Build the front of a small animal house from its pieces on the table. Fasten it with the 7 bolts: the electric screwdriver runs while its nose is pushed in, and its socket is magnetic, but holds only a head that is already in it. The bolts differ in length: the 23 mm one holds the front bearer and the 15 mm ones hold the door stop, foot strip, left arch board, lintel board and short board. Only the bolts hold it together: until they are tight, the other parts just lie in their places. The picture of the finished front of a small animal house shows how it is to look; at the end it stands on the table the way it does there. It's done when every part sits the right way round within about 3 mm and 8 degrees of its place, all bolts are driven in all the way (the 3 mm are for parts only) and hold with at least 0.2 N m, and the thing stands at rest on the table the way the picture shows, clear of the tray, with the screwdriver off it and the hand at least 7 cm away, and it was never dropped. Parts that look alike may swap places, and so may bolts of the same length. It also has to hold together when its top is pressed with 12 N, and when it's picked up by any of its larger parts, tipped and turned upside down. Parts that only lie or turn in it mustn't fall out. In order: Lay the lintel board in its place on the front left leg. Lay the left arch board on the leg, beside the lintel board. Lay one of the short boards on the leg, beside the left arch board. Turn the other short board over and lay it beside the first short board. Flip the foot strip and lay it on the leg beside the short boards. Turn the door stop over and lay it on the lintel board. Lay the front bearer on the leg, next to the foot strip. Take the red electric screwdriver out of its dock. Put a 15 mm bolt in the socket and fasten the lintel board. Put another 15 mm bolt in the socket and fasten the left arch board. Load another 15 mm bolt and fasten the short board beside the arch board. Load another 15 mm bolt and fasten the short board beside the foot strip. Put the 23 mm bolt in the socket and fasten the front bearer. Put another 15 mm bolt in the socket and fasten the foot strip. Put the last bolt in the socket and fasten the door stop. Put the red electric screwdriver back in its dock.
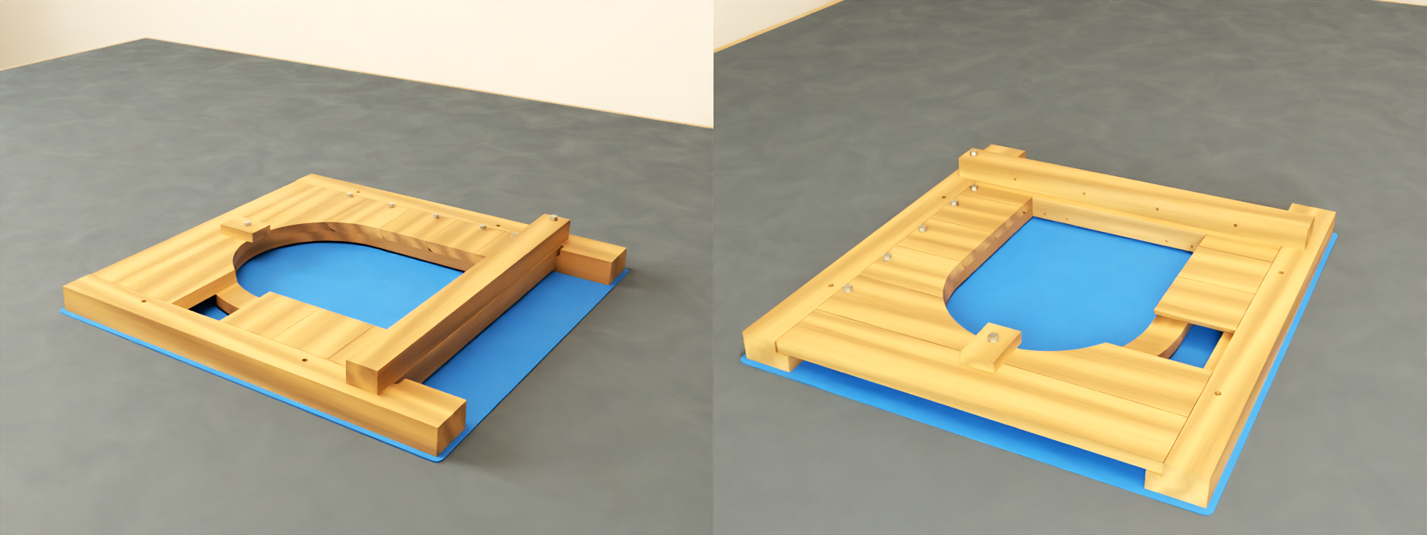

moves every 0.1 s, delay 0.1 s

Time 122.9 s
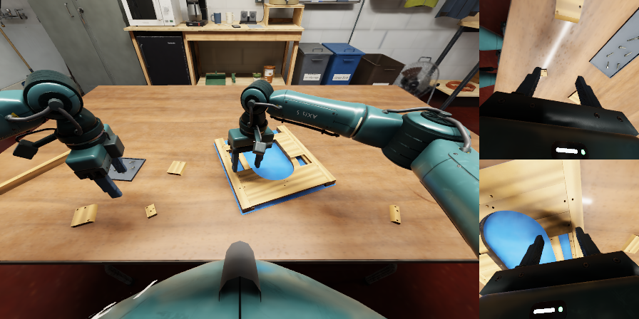C544 R508596338491600497406490466062e579546305 L431585314499600501473499596068e375542264 E500544

R525481492 L516506525500511500500
R534487489500500499500 L517506525500511500500
R541492488500500498500 L516507525500510500505
R542494486500500498500 L516507525500510500500
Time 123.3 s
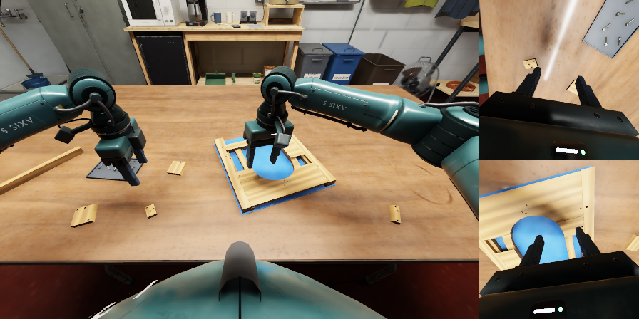C544 R520589334492600497406492466062e589543302 L438588325499600501489499599069e382544275 E500544

R542494485500500498500 L517507526500511500500
R542495485500500498500 L517506526500511500500
R542495486500500498500 L517505525501510500500
R542493487500500498500 L516506523501510500500
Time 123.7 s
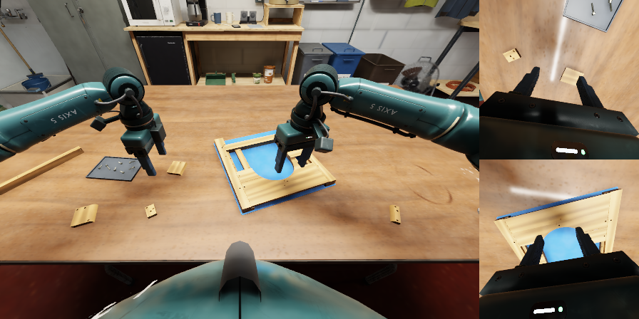C544 R539586327495600498406495466062e605542293 L445591337499600500505500600073e390546285 E500544

R543492487501500498500 L513508520500509500500
R543493486 L509511514500506499500
R541494487500500498500 L506513509501503499500
R536494489 L502513505501502500500
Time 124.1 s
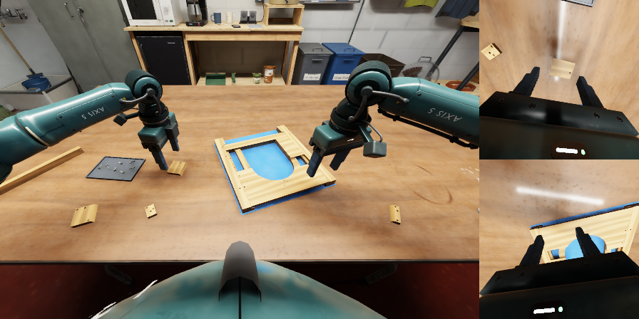C544 R558583321497600499406497466062e619540281 L450595344500600500516500599073e397547291 E500544

R529494491500500498500 L501511502
R521496493 L500507500
R512498496 L500504500
hold
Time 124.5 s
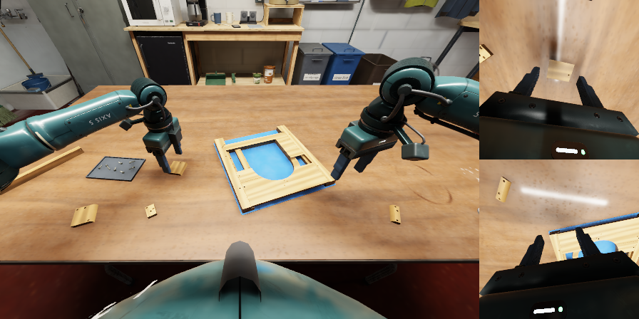C544 R569581318499600500406499466062e626539271 L451599345500600501518499598073e398549292 E500544

R501500500
hold
L500500500
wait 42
L500501500
L499504501
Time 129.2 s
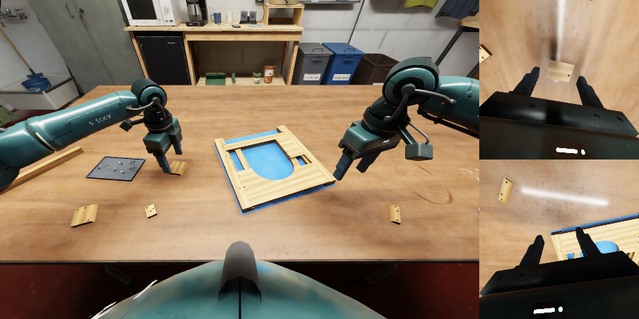C544 R570581318499600500406499466062e626539270 L451599345500600501517499598073e398549292 E500544

L499508501
L499511501
L499511501
L500510500
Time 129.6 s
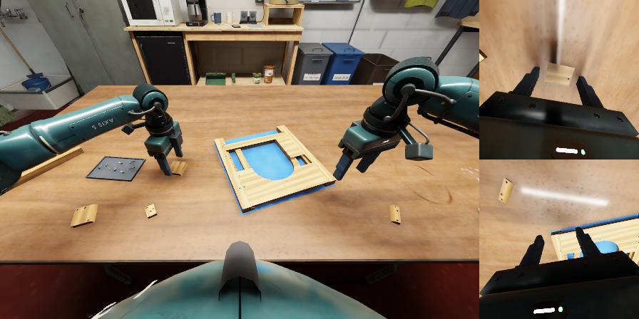C544 R570581318499600500406499466062e626539270 L450603345500600501518499598073e398550291 E500544

L500507500
L500504500
L500502500
L500501500500499500497
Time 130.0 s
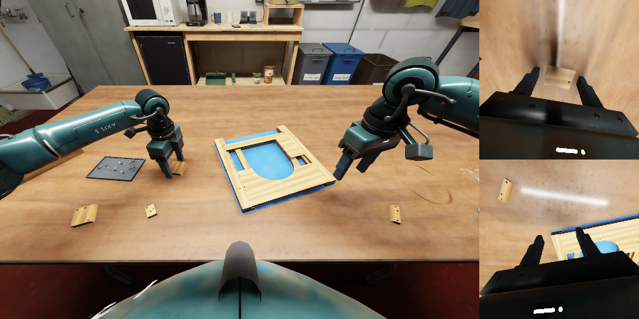C544 R570581318499600500406499466062e626539270 L450605345500600501518499598073e398552291 E500544

hold
L500500500499500500497
L500500500499500500497
L500500500500500500497
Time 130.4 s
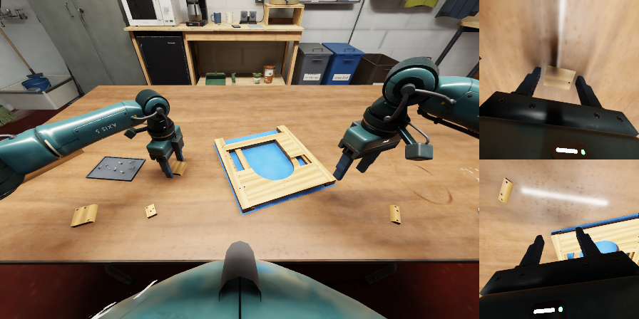C544 R570581318499600500406499466062e626539270 L450606345500600500517500599067e399552291 E500544

L500500500501500500497
L500500500500500500497
L500500500500500500497
L500500500500500500497
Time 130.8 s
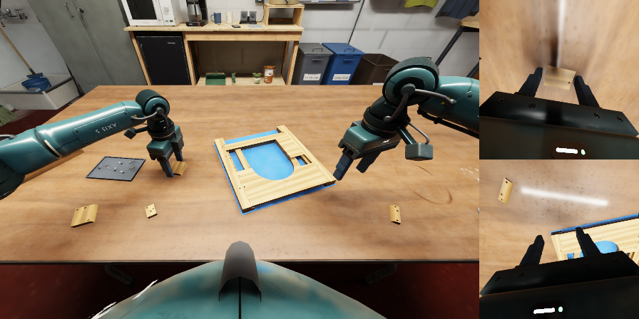C544 R570581318499600500406499466062e626539270 L450606345500600500517500599061e399552291 E500544

L500500500500500500497
L500500500500500500497
L500500500500500500497
L500500500500500500497
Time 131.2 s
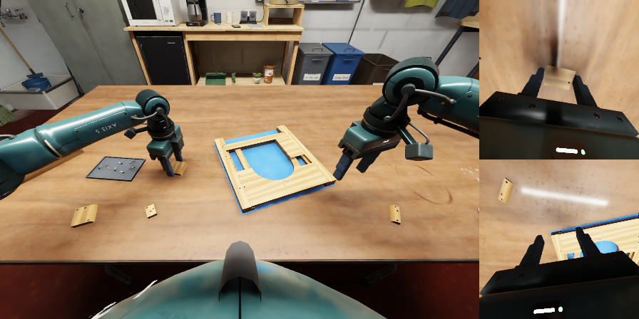C544 R570581318499600500406499466062e626539270 L450606345500600500517500599055e399552291 E500544

L500500500500500500497
L500500500500500500497
L500500500500500500497
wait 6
Le501506500
Re500496500
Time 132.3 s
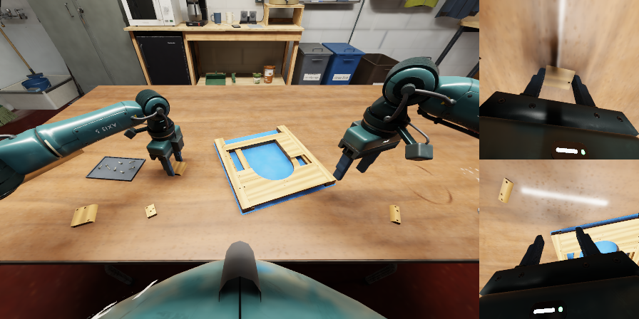C544 R570581318499600500406499466062e626539270 L450606345500600500517500599052e399552291 E500544

L500500500
hold
hold
L500497500
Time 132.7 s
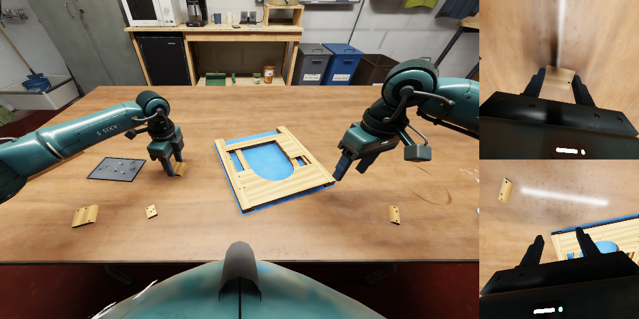C544 R570582318499600500406499466062e627539270 L450606346500600500517500599052e399553291 E500544

L500494500
L500487499
L501480499
L504477500500496500500
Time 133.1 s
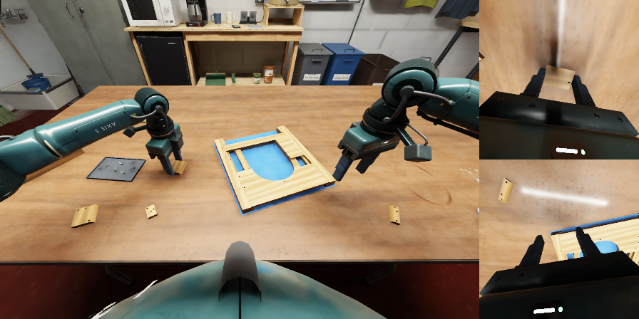C544 R570582318499600500406499466062e627539270 L450603345500600501517499599052e399552291 E500544

L508478500500491500500
L515484499500484501500
L521489500500477500500
L525494500500473500500
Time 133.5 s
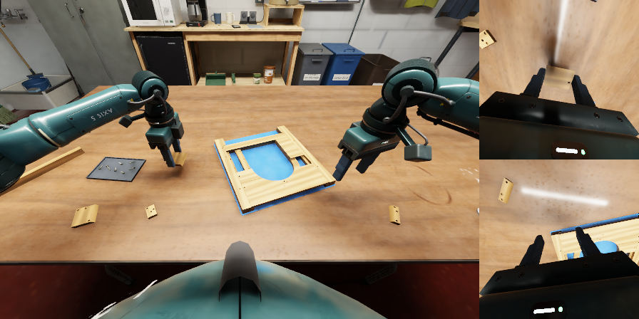C544 R570581318499600500406499466062e627539270 L454594345500600501503499600052e401549293 E500544

L527498499499471500500
L528499499500470500500
L528498499500469500500
L528498499500469500500
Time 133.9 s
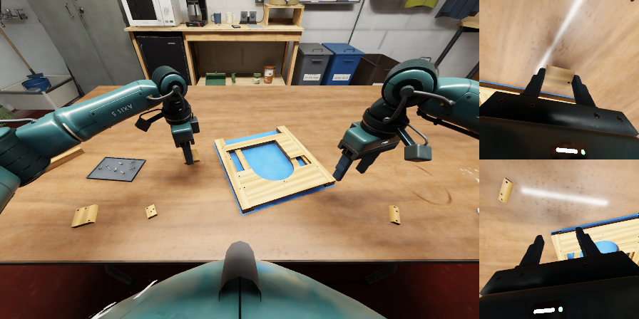C544 R570582318499600500406499466062e627539270 L466593345499600500461499592052e408549298 E500544

L528498500500469500500
L528498500500470500500
L528498499501470500500
L528498498501469500500
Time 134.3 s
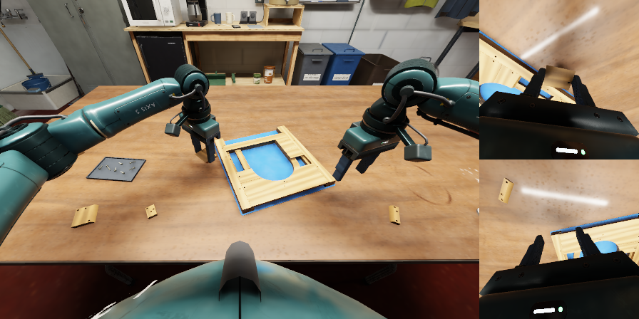C544 R570582318499600500406499466062e627539270 L478592345499600500424499565052e418550302 E500544

L528498498500469500500
L528498499500470499500e522494507
L528498500500470499500
L527498499500470500500
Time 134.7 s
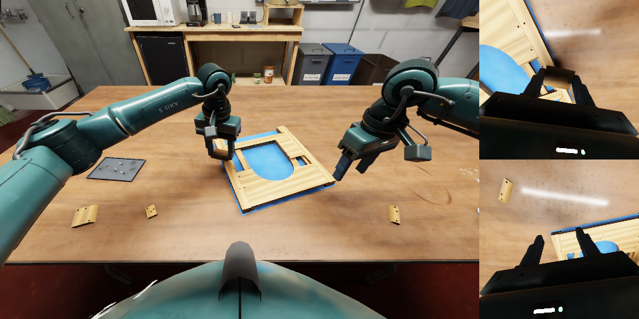C544 R570582318499600500406499466062e627539270 L490591344499600500403499524052e427549305 E500544

L526500498500470500500
L523503498500474500500
L519507499500480500500
L512511500500487500500
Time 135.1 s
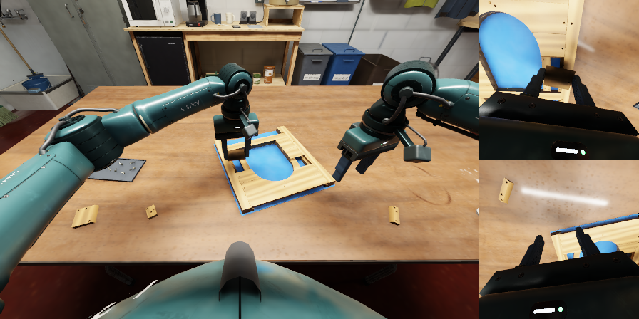C544 R570582318499600500406499466062e627539270 L502591344499600500402499481052e437549307 E500544

L505514500500493500500
L502512500501497500500
L501509500
L500505500
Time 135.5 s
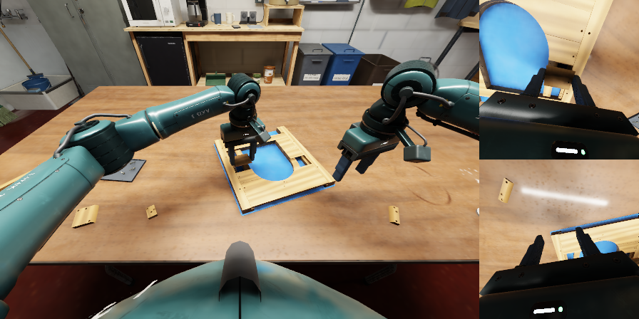C544 R570582318499600500406499466062e627539269 L505597344499600500406499467052e440551307 E500544

hold
hold
hold
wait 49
L500502501499500501500
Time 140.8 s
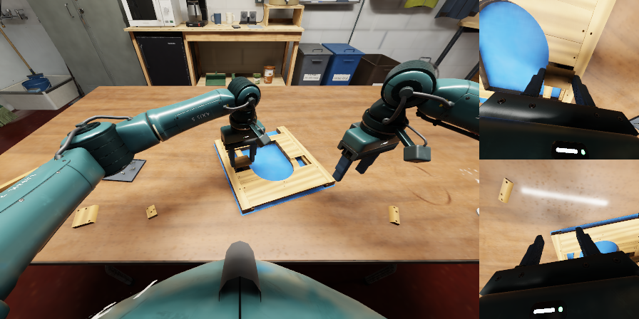C544 R570582318499600500406499466062e627539269 L505598344499600501405499467052e440552307 E500544

L500504502498499503500
L501506502498499504500
L501508502498500504500
L500508501499500503500
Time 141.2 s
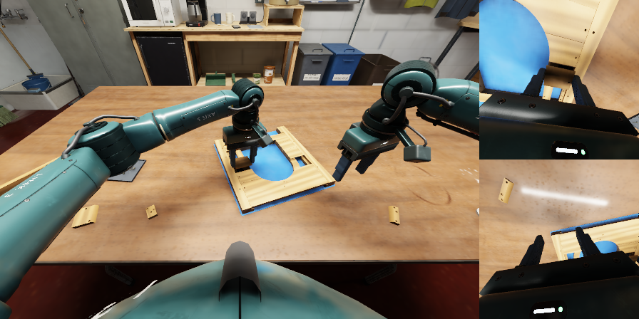C544 R570582318499600500406499466062e627539270 L505600344495600498406495467052e443552307 E500544

L499507500
L498505500
L498503499
L499502499
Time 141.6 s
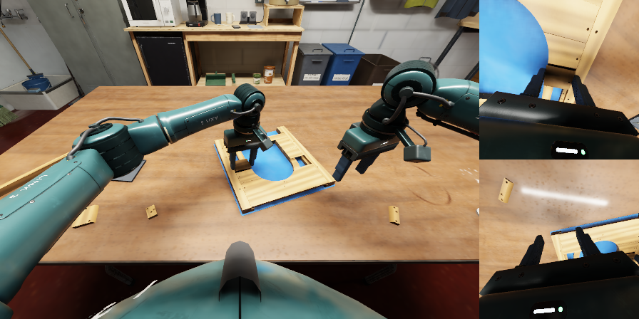C544 R570582318499600500406499466062e627539269 L505603345493600497406493467052e444553307 E500544

L499501498
L500501498
L500501498
L501501498
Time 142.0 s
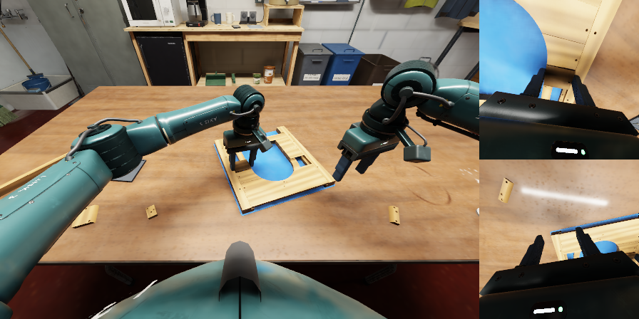C544 R570582318499600500406499466062e627539269 L505603344493600498406493467052e443553307 E500544

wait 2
L500501500
L500501501
hold
L500500500500500500509
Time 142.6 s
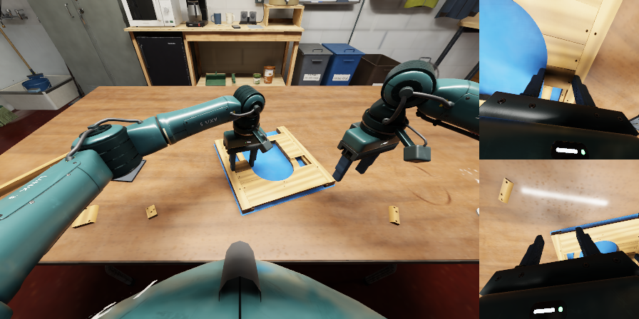C544 R570582318499600500406499466062e627539270 L505603344493600498406493467052e444553307 E500544

hold
hold
hold
hold
hold
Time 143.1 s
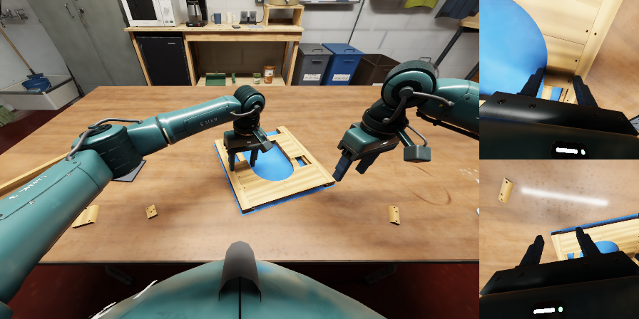C544 R570582318499600500406499466062e627539270 L505603344493600498406493467061e444553307 E500544

hold
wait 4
Le499488502
hold
hold
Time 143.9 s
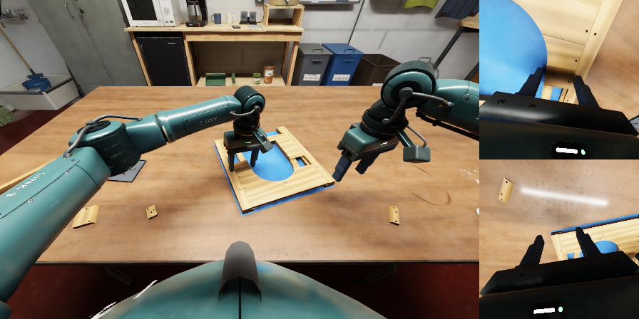C544 R570582318499600500406499466062e627539269 L505603344493600498406493467061e443552307 E500544

hold
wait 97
L500499500
L500496500
L499492500
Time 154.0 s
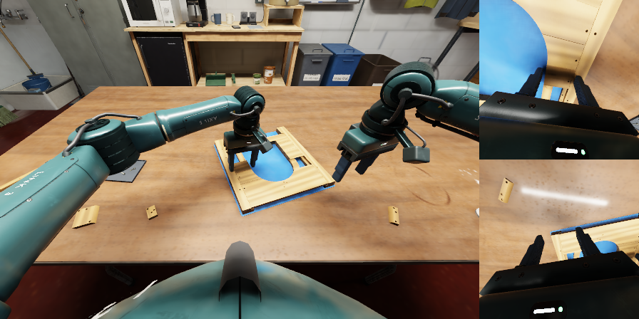C544 R570583318499600500406499466062e627539269 L505603344493600497406493467061e443551307 E500544

L495486498499502500500
L490483496499504500500
L482485493500508499500
L472488490500512499500
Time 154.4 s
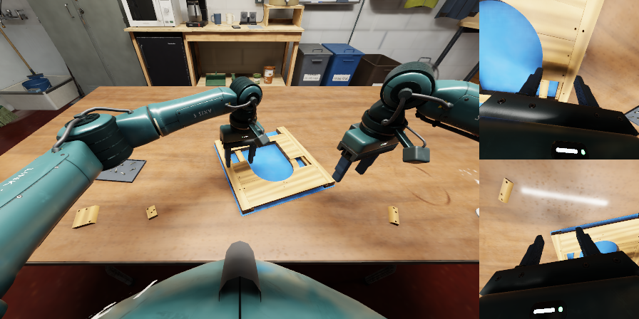C544 R570583318499600500406499466062e627539269 L502597343493600497405493471061e441548308 E500544

L463493487499516499500
L459497484499518499500
L458500482499519499500
L457501482499519499504
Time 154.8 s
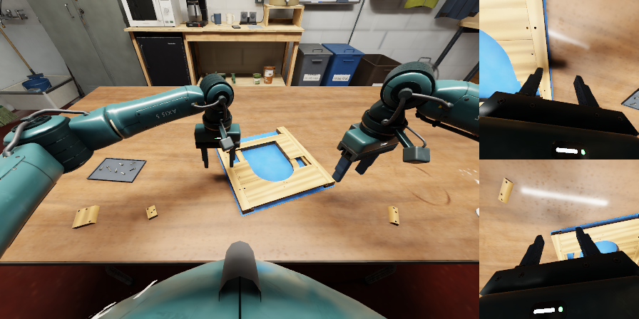C544 R570583318499600500406499466062e627539269 L486594336494600499400494495061e424548305 E500544

L456501482498519499500
L456501482498519499507
L457501483499519500500
L457501483500519500500
